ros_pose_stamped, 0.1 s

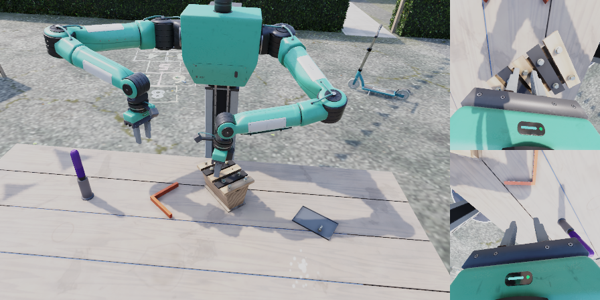R 483 -250 1011, 0 0 -100, 87 -50 0, 37. L 516 32 903, -1 -11 -99, -99 11 0, 26. Base. Camera 1412 95 1659, -81 -4 -59, -7 100 4
right_pose: {position: {x: 0.4830, y: -0.2503, z: 1.0105}, orientation: {x: -0.865, y: -0.502, z: 0.000, w: 0.001}}
right_gripper: {position: 0.0371}
left_pose: {position: {x: 0.5160, y: 0.0320, z: 0.9029}, orientation: {x: 0.666, y: -0.744, z: 0.038, w: 0.042}}
left_gripper: {position: 0.0255}
base: {forward: 0.0000, left: 0.0000, turn_left: 0.000}

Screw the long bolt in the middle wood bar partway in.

right_pose: {position: {x: 0.4831, y: -0.2508, z: 1.0104}, orientation: {x: -0.865, y: -0.502, z: 0.000, w: 0.001}}
left_pose: {position: {x: 0.5157, y: 0.0304, z: 0.9031}, orientation: {x: 0.667, y: -0.745, z: 0.004, w: 0.001}}
